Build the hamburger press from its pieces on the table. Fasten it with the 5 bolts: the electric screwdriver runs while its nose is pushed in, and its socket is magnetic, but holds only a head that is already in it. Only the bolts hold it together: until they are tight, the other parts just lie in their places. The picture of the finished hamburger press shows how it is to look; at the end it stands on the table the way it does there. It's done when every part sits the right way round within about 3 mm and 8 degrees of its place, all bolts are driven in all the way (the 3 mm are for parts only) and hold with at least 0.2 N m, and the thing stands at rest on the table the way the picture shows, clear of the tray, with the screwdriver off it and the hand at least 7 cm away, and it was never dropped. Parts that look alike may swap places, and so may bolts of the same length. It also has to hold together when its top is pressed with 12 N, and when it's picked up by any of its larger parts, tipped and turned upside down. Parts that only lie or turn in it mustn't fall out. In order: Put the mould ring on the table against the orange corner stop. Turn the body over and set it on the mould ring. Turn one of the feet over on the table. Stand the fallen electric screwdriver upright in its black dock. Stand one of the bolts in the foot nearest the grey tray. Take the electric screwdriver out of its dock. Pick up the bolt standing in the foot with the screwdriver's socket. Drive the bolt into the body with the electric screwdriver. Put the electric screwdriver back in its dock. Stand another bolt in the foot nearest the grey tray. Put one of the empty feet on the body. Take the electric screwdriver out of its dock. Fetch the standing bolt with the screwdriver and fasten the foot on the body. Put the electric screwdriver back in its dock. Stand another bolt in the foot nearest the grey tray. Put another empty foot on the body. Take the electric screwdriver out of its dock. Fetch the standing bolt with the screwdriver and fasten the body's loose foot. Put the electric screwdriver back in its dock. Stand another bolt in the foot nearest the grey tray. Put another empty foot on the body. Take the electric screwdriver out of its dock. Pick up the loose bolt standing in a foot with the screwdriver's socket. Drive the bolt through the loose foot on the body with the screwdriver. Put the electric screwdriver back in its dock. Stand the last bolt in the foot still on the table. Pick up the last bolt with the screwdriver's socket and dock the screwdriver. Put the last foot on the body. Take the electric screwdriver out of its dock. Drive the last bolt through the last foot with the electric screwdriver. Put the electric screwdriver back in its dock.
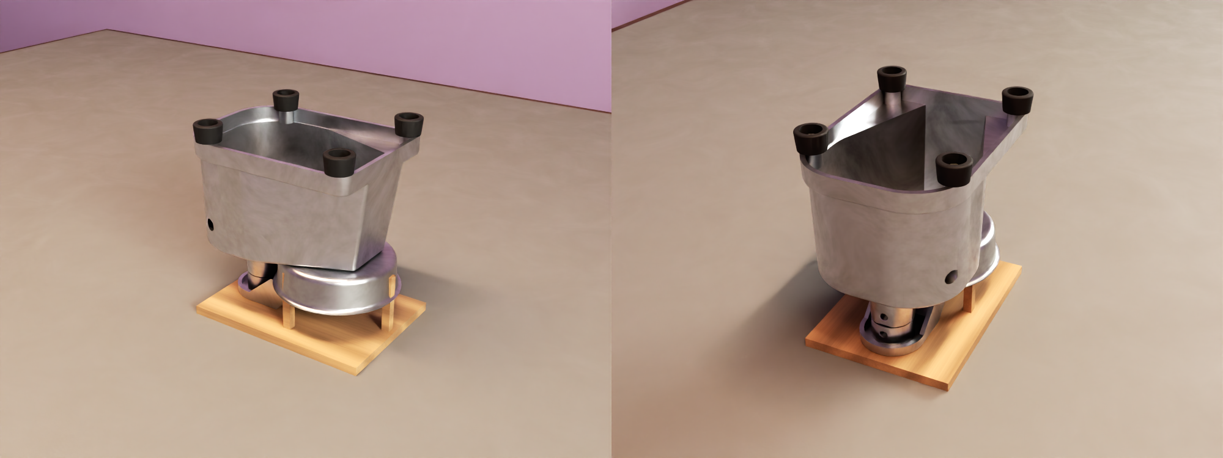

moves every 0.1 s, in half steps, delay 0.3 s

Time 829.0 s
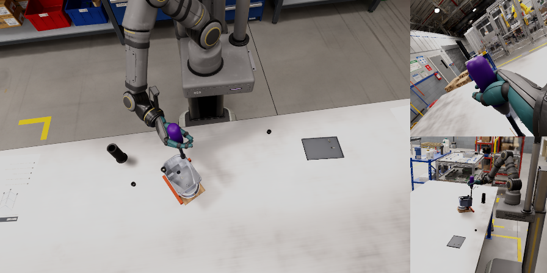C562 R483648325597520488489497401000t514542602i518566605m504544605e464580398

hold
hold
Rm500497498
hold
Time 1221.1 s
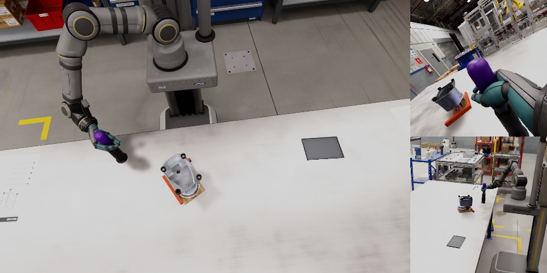C562 R413680339596526490489504401000t513538603i518552604m503543604e404607405

R499480498
R499460498
R502430499t501509497
R501408497
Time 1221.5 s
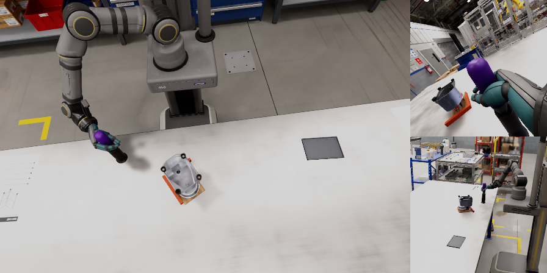C562 R413680339596526490489504401000t513538604i518552604m503543604e404607405

R501394497
R500388496i500496499
R498396496
R501406497
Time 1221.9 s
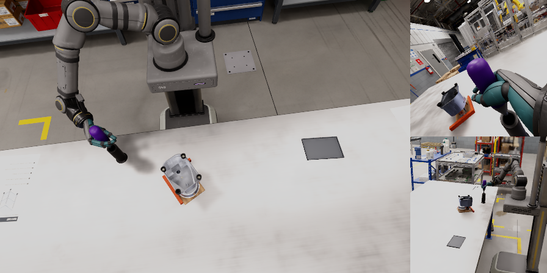C562 R413670338596526490489504401000t512538603i518552604m503543604e406601406

R508422493t502509497
R522432486500498500500
R547440470498494501500
R571444455498492501500
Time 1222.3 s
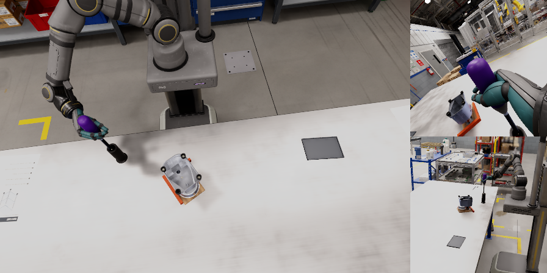C562 R413654338596527490489504401000t512538603i518552604m503543604e412591410

R589452443498488501500
R600460437498488501500
R604468432498488501500
R608472430498488501500
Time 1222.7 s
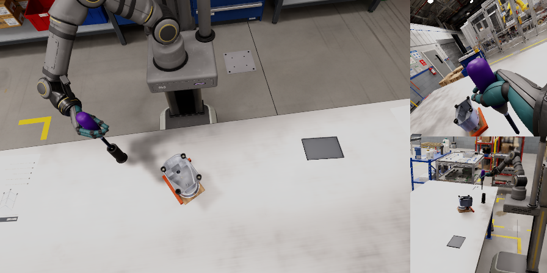C562 R420644333596527493492504400000t513538603i518552604m503543604e417586410

R610478429498488501500
R608480430498488501500
R608486430498488501500
R608488430496488500500
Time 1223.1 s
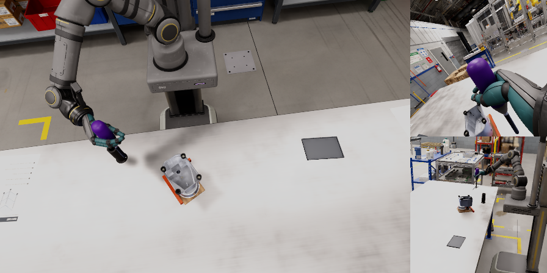C562 R437639323596527499499503400000t513538603i518552604m503543604e422583406

R609490432496488500500
R611490431496488500500
R611494431498488501500
R609498432498490501500
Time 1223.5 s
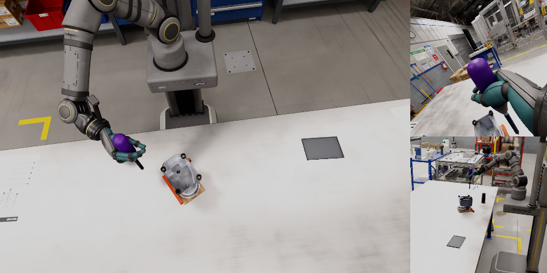C562 R454637311596527506506502400000t513538603i518552604m503543604e426585400

R599506435498492501500
R585514443498494501500
R562524455
R541532471
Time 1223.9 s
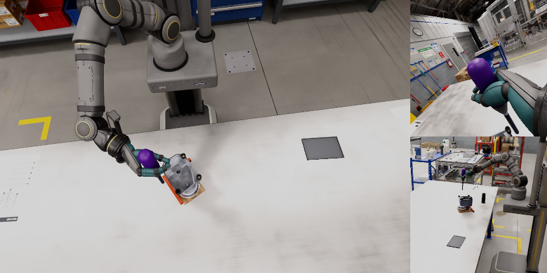C562 R472636301596526513513501401000t513538603i518552604m503543604e430589391

R521526484t501508497
hold
hold
hold
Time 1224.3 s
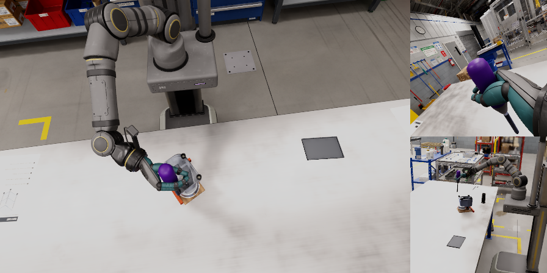C562 R482640294595526515515500401000t513538603i518552604m503543604e433595384

R498498501
hold
hold
hold
